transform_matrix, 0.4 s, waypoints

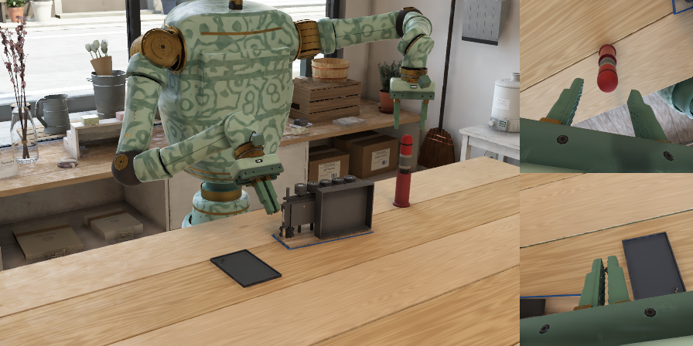R 527 -180 125, 71 -2 -71, -1 -100 2, 6. L 450 315 230, 0 1 -100, -65 -76 -1, 56. Base. Camera 1655 -979 680, -78 53 -32, 56 83 1
right matrix: 0.706 -0.008 0.708 0.527 0.010 -1.000 -0.021 -0.180 0.708 0.022 -0.706 0.125; gripper: 0.006
left matrix: 0.763 -0.647 -0.002 0.450 -0.647 -0.763 0.009 0.315 -0.007 -0.006 -1.000 0.230; gripper: 0.056
base: 0.000 0.000 0.000

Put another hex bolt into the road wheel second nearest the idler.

right matrix: 0.272 0.009 0.962 0.475 0.071 -0.997 -0.011 -0.040 0.960 0.071 -0.272 0.170; gripper: 0.000
left matrix: 0.763 -0.647 -0.001 0.450 -0.647 -0.763 0.009 0.315 -0.006 -0.007 -1.000 0.230
